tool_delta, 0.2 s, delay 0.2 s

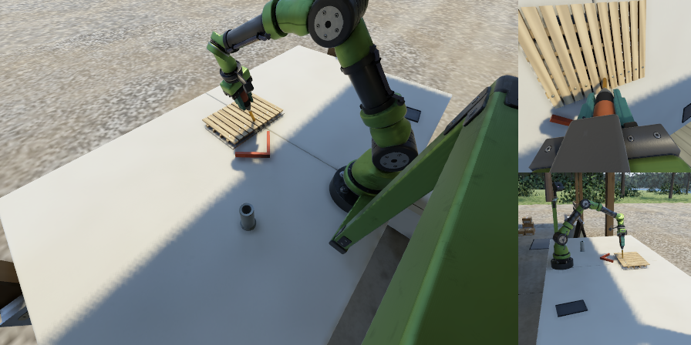R -50 402 623, 24 93 27, 64 -36 67, 33. Camera 1297, 0 80 59, 100 0 0

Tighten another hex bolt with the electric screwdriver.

R501490491489499500490
